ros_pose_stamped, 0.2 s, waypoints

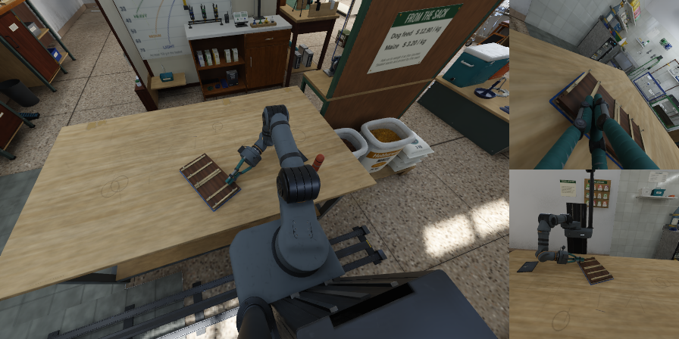R 453 151 45, -48 83 -29, -15 25 96, 4. Base. Camera 8 148 778, 54 -16 -83, -29 -96 0
pose: {position: {x: 0.4532, y: 0.1507, z: 0.0450}, orientation: {x: 0.207, y: -0.777, z: -0.575, w: 0.153}}
gripper: {position: 0.0044}
base: {forward: 0.0000, left: 0.0000, turn_left: 0.000}

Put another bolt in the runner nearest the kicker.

pose: {position: {x: 0.4532, y: 0.1507, z: 0.0410}, orientation: {x: 0.207, y: -0.777, z: -0.575, w: 0.153}}
gripper: {position: 0.0000}
